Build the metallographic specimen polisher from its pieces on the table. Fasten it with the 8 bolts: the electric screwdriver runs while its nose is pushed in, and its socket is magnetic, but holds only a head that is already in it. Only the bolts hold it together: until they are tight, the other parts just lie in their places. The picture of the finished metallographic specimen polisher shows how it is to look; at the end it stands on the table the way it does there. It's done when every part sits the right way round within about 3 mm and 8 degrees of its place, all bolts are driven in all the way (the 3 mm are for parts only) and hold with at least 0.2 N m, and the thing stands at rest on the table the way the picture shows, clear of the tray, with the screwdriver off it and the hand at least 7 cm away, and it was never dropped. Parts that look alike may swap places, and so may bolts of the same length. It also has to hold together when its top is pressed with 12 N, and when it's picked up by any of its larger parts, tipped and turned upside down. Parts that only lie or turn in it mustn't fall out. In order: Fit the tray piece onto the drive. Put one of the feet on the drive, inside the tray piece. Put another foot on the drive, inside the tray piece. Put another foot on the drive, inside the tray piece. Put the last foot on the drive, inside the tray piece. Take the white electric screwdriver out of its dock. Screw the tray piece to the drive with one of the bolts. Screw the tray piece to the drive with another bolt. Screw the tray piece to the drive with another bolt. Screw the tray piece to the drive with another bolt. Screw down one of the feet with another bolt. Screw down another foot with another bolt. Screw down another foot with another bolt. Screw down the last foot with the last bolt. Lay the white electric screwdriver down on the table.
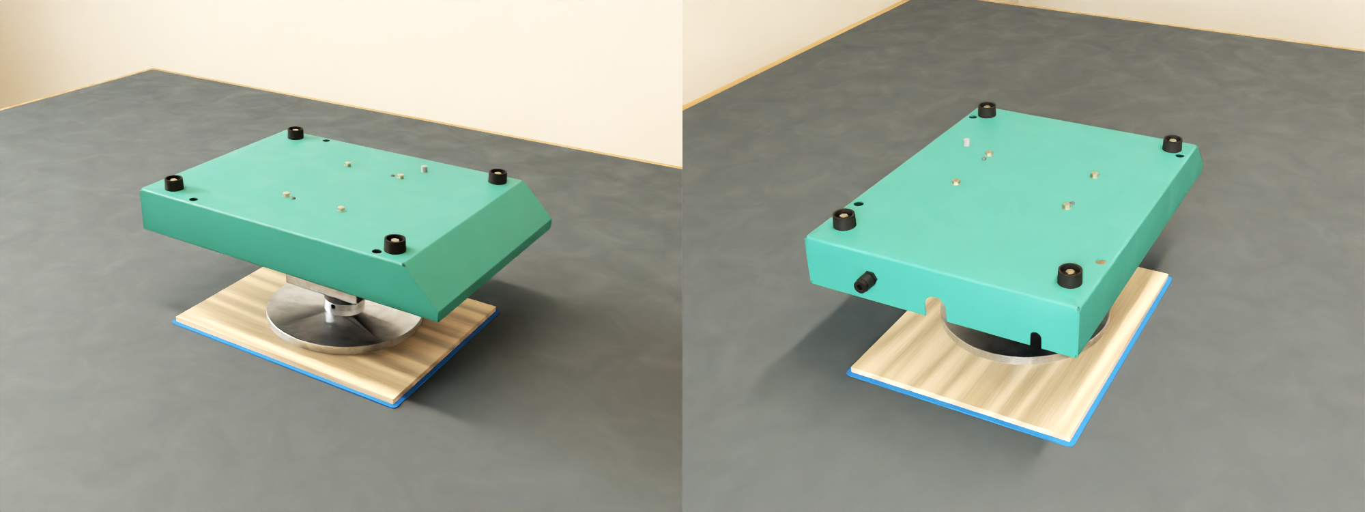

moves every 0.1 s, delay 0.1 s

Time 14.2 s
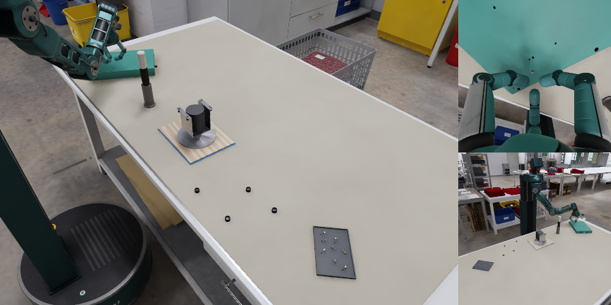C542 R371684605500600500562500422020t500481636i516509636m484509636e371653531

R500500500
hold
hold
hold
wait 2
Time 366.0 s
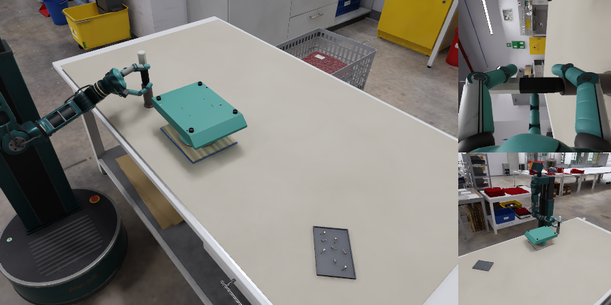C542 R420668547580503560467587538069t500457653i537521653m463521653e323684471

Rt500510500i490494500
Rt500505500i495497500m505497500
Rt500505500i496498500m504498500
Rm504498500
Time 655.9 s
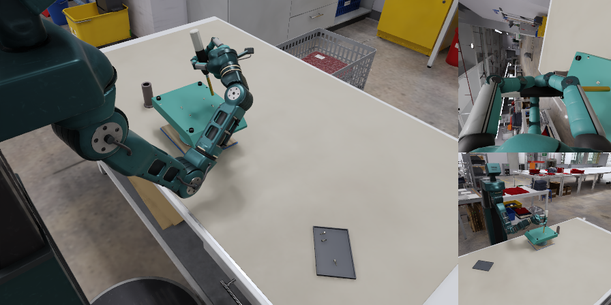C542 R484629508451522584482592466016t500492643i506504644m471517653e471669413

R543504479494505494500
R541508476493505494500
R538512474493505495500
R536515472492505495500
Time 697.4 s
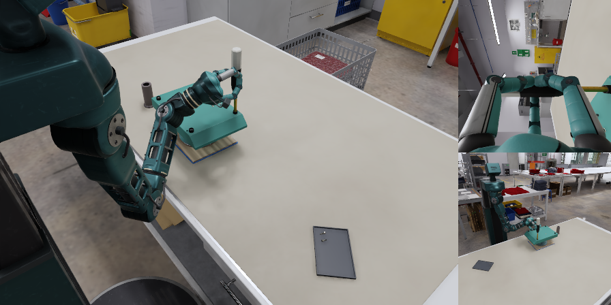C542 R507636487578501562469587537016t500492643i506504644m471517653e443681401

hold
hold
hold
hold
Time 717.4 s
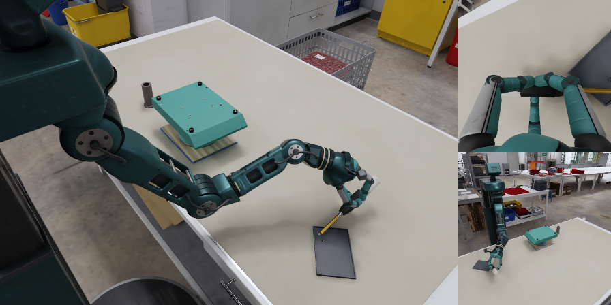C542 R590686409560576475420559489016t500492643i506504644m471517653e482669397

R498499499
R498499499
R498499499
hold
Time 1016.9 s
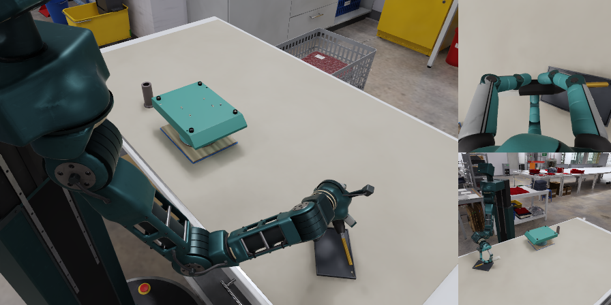C542 R573684398547580538468556423024t500485645i513508646m474515651e480674360

hold
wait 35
R500499499
R500500497
R500501495
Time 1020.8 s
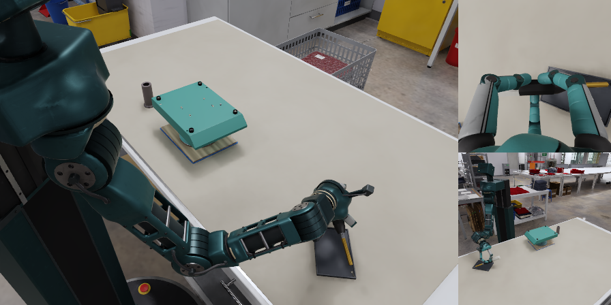C542 R573684398547579538468556423024t500485645i513508646m474515651e480674360

R499503495
R500504496
R500504498
R500503499
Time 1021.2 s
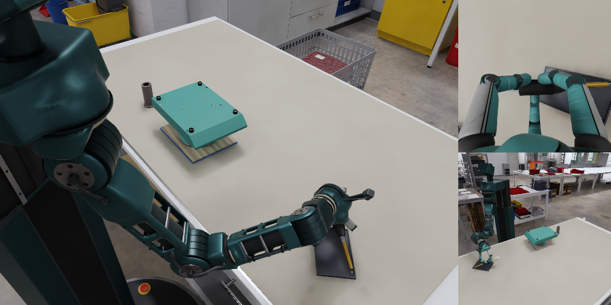C542 R574686396547579538469556423024t500485645i513508646m474515651e480675359

R500502499
R500500498
R500499497
hold
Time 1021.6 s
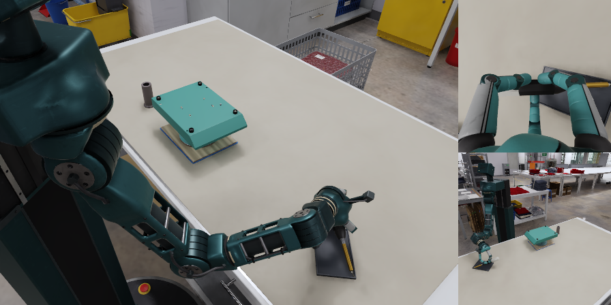C542 R574687395547579538468556423024t500485645i513508646m474515651e479675359

R500499498
hold
R501499498
hold
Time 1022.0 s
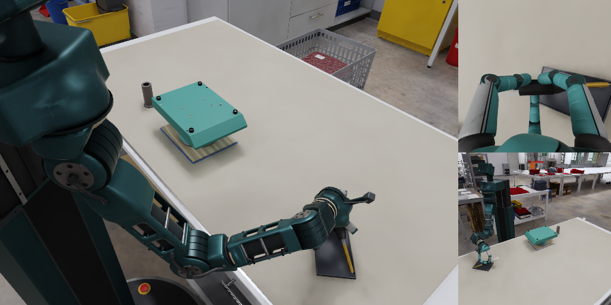C542 R574687395547579538468556423024t500485645i513508646m474515651e480675359

R500499498
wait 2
R500499499
R499498499
R499498500
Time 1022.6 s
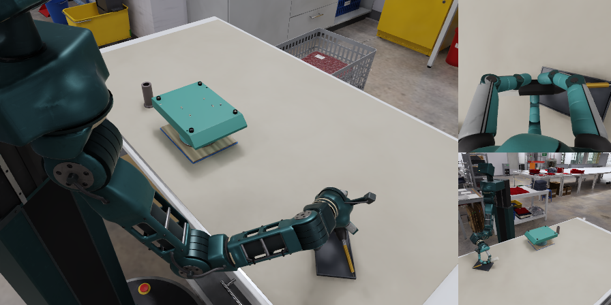C542 R574687394547579538469556423024t500485645i513508646m474515651e480674359

R499497501
R500496503499498503500
R500495505499496508500
R501496505498495512500m536479476
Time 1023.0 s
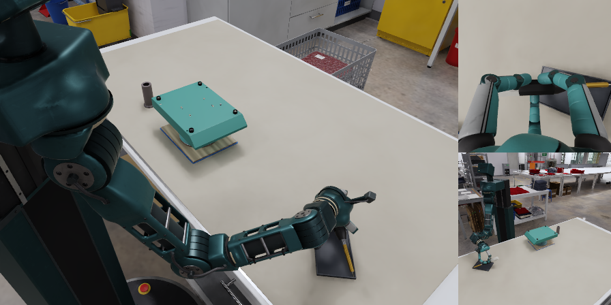C542 R574686395545580538468555423024t500485645i513508646m474515651e481674359

R501497505498495513500
R501496505498495513500
R501496505497494512500
R500497504498495509500
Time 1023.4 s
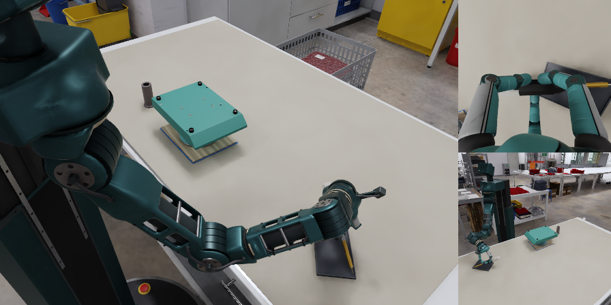C542 R574685397527588539465546419024t500485645i513508646m474515651e491667360

R500498502499498505500
hold
hold
hold
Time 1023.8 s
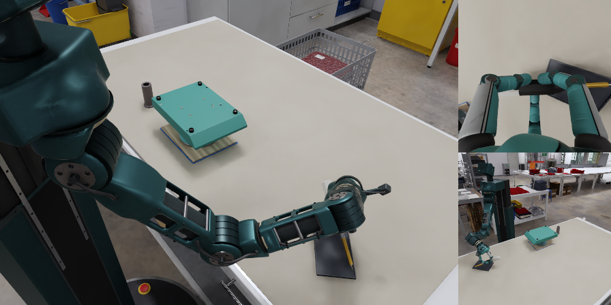C542 R574685398517591538465541416024t500485645i513508646m474515651e496663360

hold
hold
hold
hold
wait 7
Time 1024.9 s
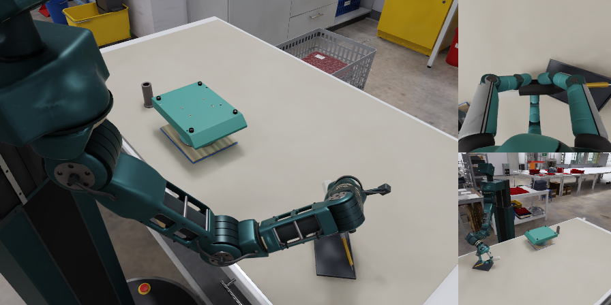C542 R574685398517591538465541416024t500485645i513508646m474515651e496663360

hold
hold
hold
hold
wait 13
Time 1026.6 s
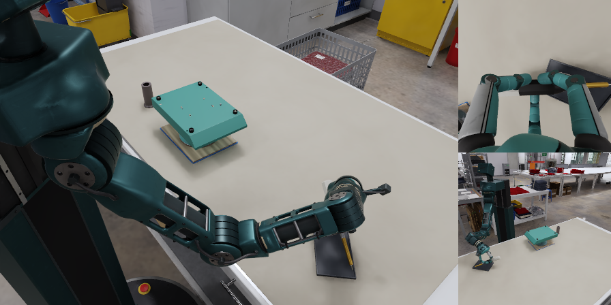C542 R574685398517591538465541416024t500485645i513508646m474515651e496663360

hold
hold
hold
hold
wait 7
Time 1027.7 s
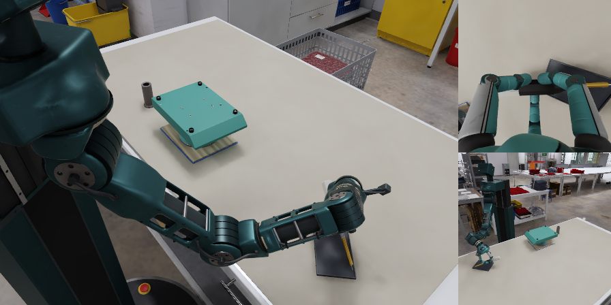C542 R574685398517591538465541416024t500485645i513508646m474515651e496663360

hold
hold
hold
hold
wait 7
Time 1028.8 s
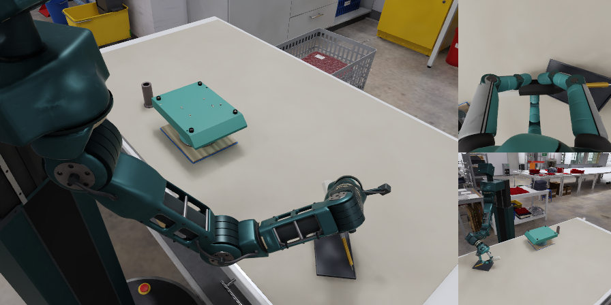C542 R574685398517591538465541416024t500485645i513508646m474515651e496663360

hold
R499497500
R499495500
R498492502
R497488505502499501500
R492484509503497503500
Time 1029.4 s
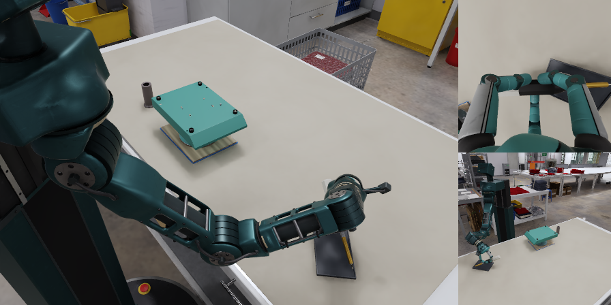C542 R573683399517591538465541416024t500485645i513508646m474515651e496663360

R485481515505494504500
R478480521507492506500
R472479525508490508500
R468480527509489509500
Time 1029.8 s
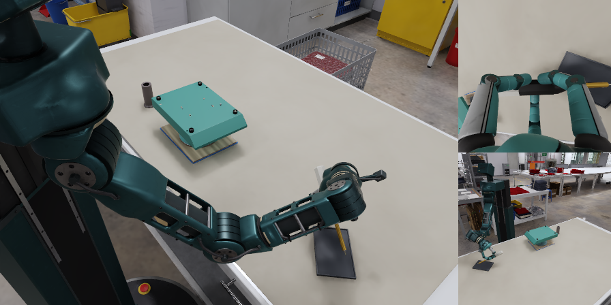C542 R567676405509589545469546417024t500485645i513508646m474515651e498662362

R465480528510488509500
R464481529511487510500
R463482529511487510500
R463481529510487510500
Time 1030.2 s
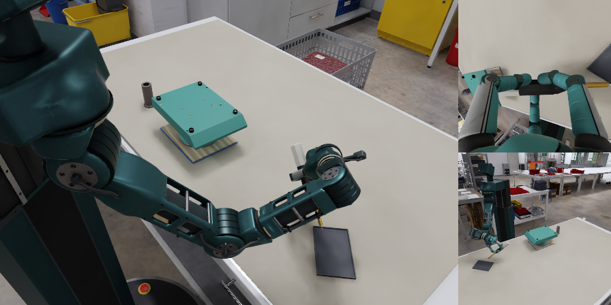C542 R552667418488581557477554419023t500485645i513507646m474515651e497662365

R464479529510488510500
R464479528510488510500
R463480527510487510500
R462479526510487510500
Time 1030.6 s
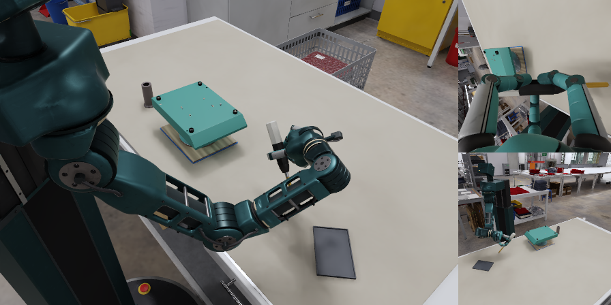C542 R535658431466569564483563424023t500485645i513507646m474515651e496663369

R462479526510487510500
R463479526510487510500t500510494
R464479525510488510500
R463478524509488510500
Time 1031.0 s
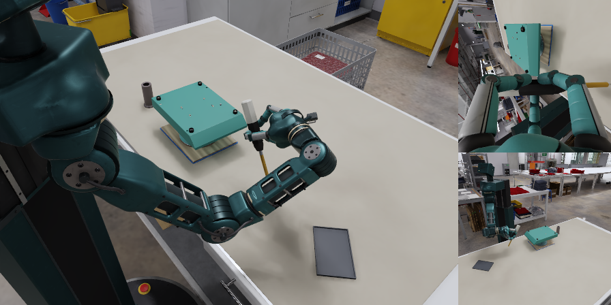C542 R518649442444552564487571431023t500485645i513507646m474515651e493664376

R462478524509487510500
R462478525509487510500
R461479525509488510500
R460479525509488510500
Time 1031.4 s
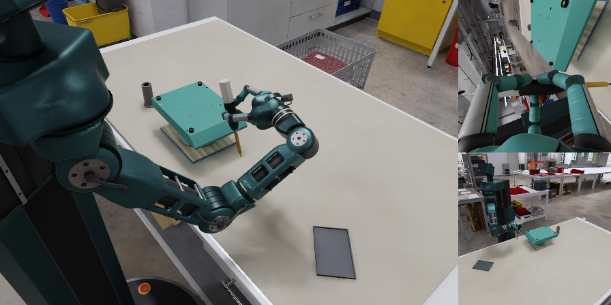C542 R501639453426534558489578439023t500486645i513507646m474515651e490664383

R459479524509488510500
R462480522508488510500
R466483519507489509500
R471488516505492507500
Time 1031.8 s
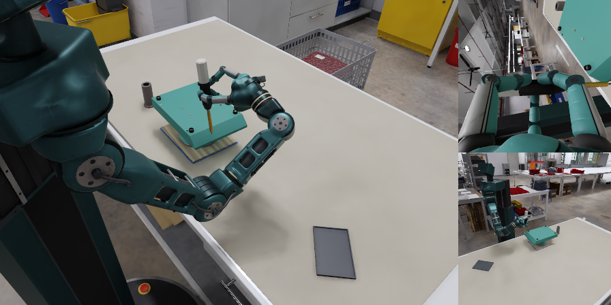C542 R483630463412516546487584447023t500486645i513507646m474515651e484664392

R477496511504494506500
R485503506503496504500
R492507503502498502500
R497507501
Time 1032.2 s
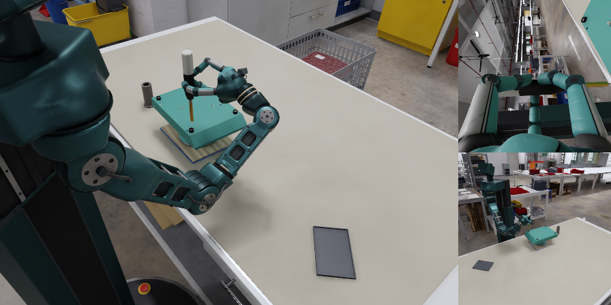C542 R473627468407505537485586451023t500486645i513507645m474515651e479665396

R500506499
R501504498
hold
hold
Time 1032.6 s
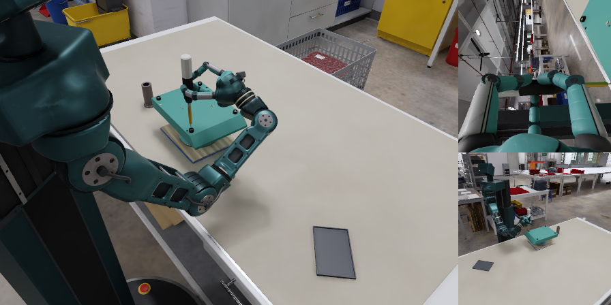C542 R472630468407504537485586452023t500486645i513507645m474515651e478666396

hold
hold
hold
hold
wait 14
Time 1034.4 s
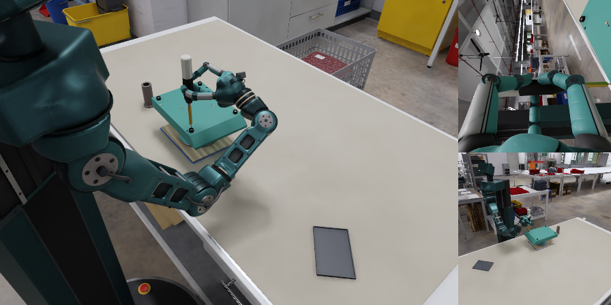C542 R472630468407504537485586452023t500486645i513507645m474515651e478666396

hold
hold
R500501499
R500503498
R500504498
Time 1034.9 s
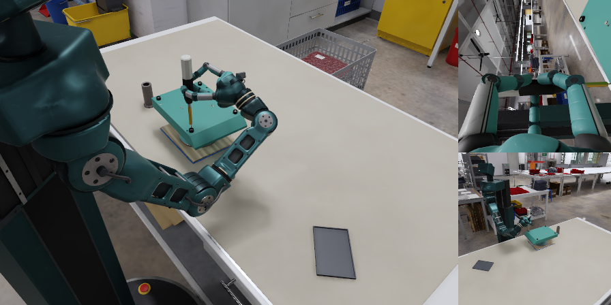C542 R472631468407504537485586452023t500486645i513507645m474515651e478666396

R500503499
R500502500
R500502500
R499501499
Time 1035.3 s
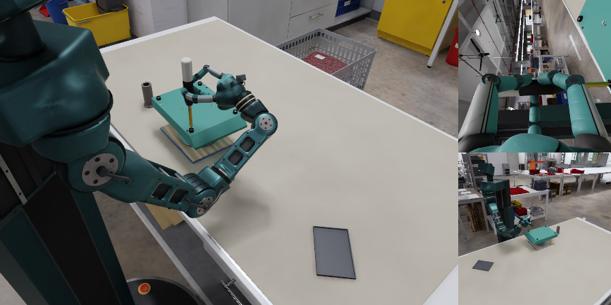C542 R472632468407504537485586452023t500486645i513507645m474515651e478666395

R499501499
R500501499
R501501499
R501502500
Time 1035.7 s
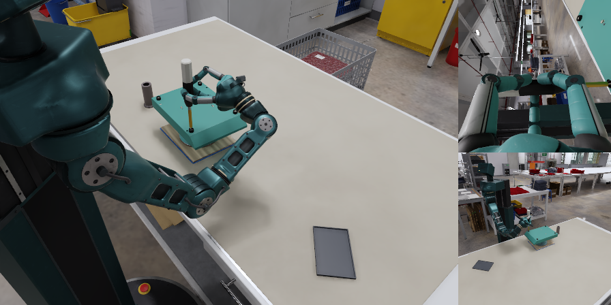C542 R472633468407504537485586452023t500486645i513507645m474515651e478667395

hold
R499502501
R498503501
hold
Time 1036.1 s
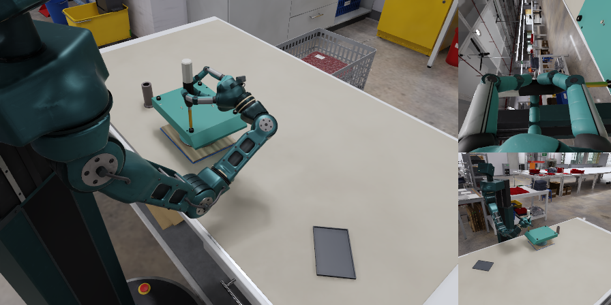C542 R472633468407504537485586452023t500486645i512507645m474515651e478667395

hold
R500503500i481489486
R500504500
R500504500499500500500
hold
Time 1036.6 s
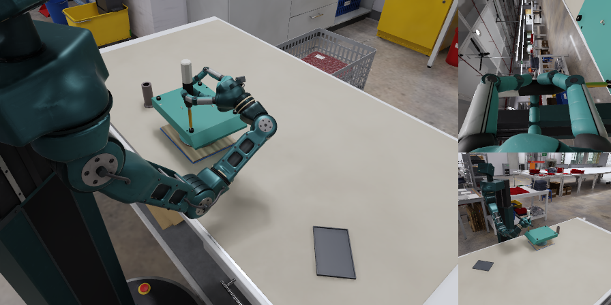C542 R472634468407504537485586452023t500486645i512507645m474515651e477667395

R500502501
R500500500
hold
hold
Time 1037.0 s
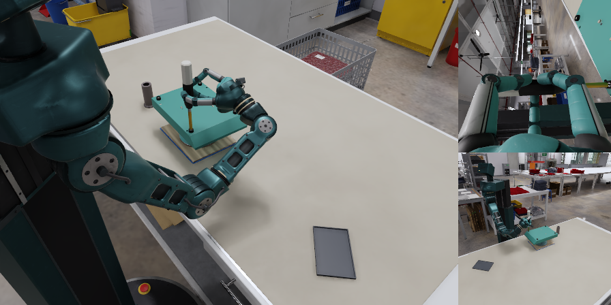C542 R472635468407504537485586451023t500486645i512507645m474515651e477667395

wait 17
R500499500
R500497500
hold
R500497500
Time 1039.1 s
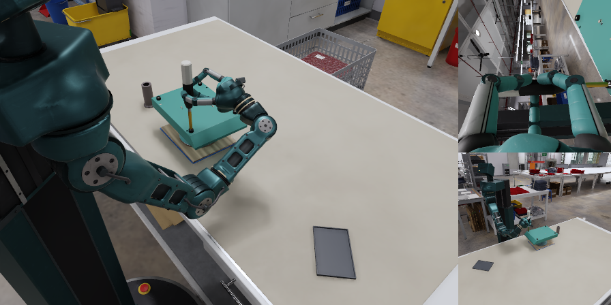C542 R472634468407504537485586451023t500486645i512507645m474515651e477667395

hold
hold
R499500500
hold
R500501500
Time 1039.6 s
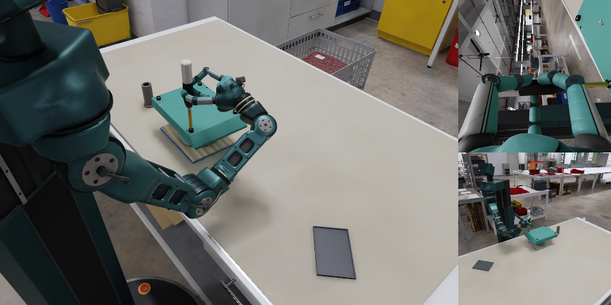C542 R472634468407504537485586451023t500486645i512507645m474515651e477667395

hold
R500501499
R500501499
hold
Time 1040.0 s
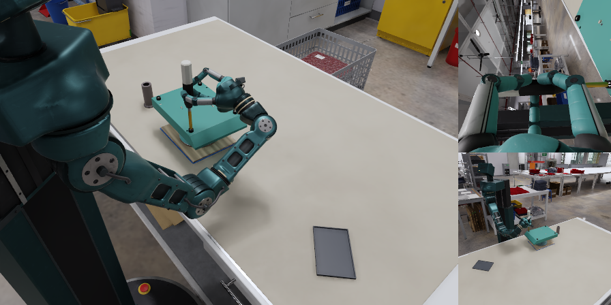C542 R472634468407504537485586451023t500486645i512507645m474515651e477667395

hold
R500501500
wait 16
R500500500
R500499500
R500497500
R500496500
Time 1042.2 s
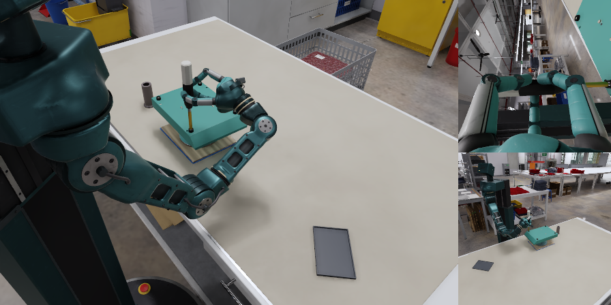C542 R472635468407504537485586451022t500486645i512507645m474515651e477667395

hold
R500498500
hold
R500500500
